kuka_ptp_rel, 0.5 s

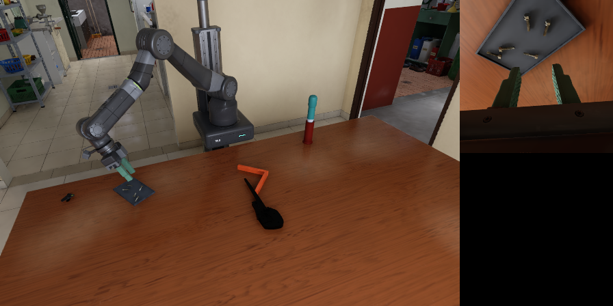R joints 58 59 58 18 78 39, 374 -484 73, 13 38 -92, -97 23 -4, 39. Torso joints 420. Base. Camera 1305 -375 703, -80 25 -55, 33 94 -4

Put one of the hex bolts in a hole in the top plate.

PTP_REL {A1 6.91, A2 9.09, A3 -12.36, A4 11.52, A5 16.33, A6 4.03}
GRIP(15.0)
